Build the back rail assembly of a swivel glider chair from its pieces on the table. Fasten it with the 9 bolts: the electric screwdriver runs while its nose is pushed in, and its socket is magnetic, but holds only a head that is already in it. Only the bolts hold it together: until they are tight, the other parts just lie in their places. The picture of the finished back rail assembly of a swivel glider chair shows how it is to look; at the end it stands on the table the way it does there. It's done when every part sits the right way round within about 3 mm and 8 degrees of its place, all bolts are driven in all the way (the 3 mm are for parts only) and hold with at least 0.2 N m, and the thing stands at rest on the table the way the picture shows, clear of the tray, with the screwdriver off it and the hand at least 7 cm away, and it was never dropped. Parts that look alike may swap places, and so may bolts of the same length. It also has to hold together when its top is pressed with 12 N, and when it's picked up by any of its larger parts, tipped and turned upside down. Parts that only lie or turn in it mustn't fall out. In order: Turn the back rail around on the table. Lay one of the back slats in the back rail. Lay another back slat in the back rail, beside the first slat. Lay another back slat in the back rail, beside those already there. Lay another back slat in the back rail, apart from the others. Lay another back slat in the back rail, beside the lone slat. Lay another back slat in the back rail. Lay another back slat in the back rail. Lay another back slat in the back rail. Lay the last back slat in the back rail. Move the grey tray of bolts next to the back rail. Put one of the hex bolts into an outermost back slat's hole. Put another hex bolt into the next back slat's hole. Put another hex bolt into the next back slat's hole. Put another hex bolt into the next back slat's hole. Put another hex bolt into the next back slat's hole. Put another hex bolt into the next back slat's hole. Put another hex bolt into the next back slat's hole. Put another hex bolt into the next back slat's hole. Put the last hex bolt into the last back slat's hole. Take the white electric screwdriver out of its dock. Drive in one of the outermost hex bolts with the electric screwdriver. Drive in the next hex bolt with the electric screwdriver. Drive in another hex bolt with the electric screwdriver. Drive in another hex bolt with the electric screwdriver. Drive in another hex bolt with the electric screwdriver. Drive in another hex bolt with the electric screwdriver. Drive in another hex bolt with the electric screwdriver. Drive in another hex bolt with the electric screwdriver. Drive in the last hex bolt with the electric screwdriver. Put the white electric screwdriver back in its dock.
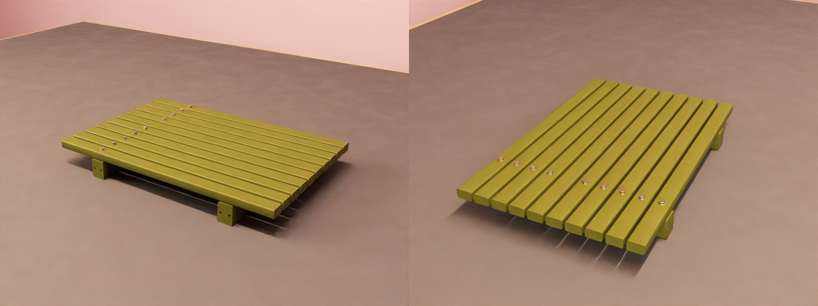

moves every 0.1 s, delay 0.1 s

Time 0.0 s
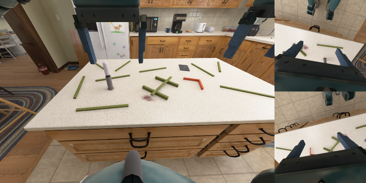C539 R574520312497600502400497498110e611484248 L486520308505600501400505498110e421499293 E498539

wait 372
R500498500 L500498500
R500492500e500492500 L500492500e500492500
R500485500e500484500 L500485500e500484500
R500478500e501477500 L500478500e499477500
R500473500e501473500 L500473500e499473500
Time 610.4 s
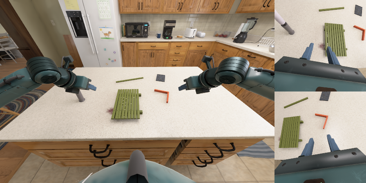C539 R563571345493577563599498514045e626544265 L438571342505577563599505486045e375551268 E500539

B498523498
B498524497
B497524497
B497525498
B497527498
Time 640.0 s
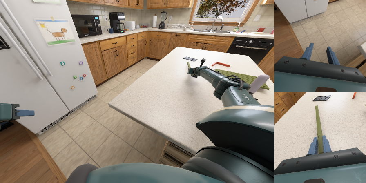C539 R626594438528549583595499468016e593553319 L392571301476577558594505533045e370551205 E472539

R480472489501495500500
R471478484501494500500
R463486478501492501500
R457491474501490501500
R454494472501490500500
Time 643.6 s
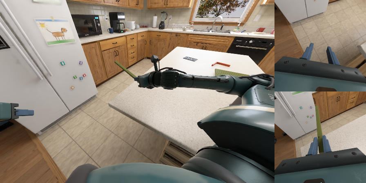C539 R500565363448542575582499557016e604546311 L392571301476577558594505533045e370551205 E472539

R500479500e500477499 L500478500e500477499
R500475500e501473499 L500474500e500473500
R500470500e500469499 L500470500e500469500
R500467500e501467499 L500468499e500467499
R500467500e500467499 L500468499e501467499
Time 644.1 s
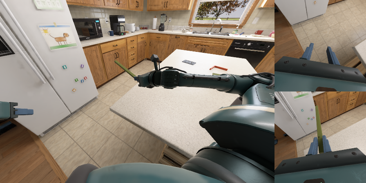C539 R500563363448542575582499557016e604545311 L392569301476577559594505533045e370551205 E472539

R500469500e500469498 L500469500e502469499
R500473500e500473498 L500473500e502473500
R500478500e500479498 L500478500e503478499
R500485500e500485498 L500485500e503485499
R499492500 L501493501
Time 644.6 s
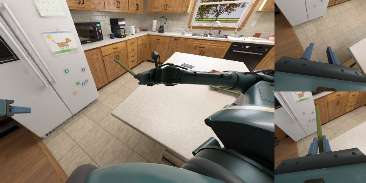C539 R500562363448542575582499557016e604542311 L392568301476577559594505533045e369548205 E472539

R499498500
hold
hold
hold
hold
hold
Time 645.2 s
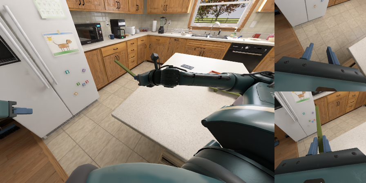C539 R500563363448542575582499557016e604543311 L392568301476577558594505533045e370549205 E472539

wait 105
E512500
E538500
E570500
E591500
E593500
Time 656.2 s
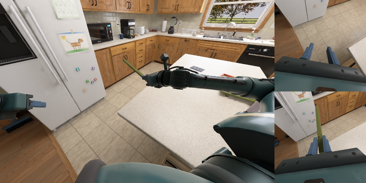C539 R517562362458542581589499546016e614543297 L402568314483577561598505521045e368549222 E480539

E572500
hold
hold
hold
hold
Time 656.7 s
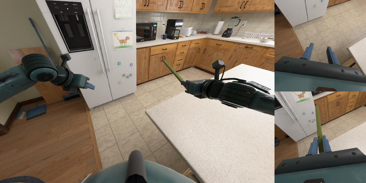C539 R563562347488542590599499513016e631543254 L438568342505577563599505486045e374549267 E500539

hold
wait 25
B498499500
B494498501
B489496502
B483493503
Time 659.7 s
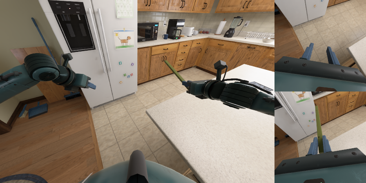C539 R563563347489542590599499513016e631543254 L439569342505577563599505485045e374549268 E500539

B478491504
B473489504
B469488505
B464486506
B460484507
